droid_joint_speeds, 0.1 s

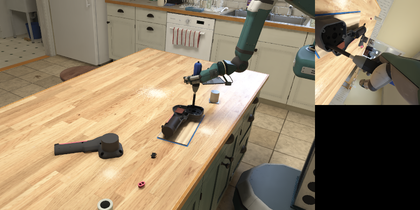R joints -39 52 118 -67 -76, 551 356 174, 94 1 -33, 1 100 4, 22, tips 15 28 124, 24 65 125, 6 65 125. Torso joints 698. Base. Camera 85 1429 653, 44 -76 -47, -85 -52 4

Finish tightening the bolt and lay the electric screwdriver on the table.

[-0.03, 0.07, 0.04, -0.27, -0.18, 0.76, 0.000, 0.000, 0.000, 0.000, 0.000, 0.000, 0.000, 0.000, 0.000, 0.000, 0.000, 0.000, 0.00]
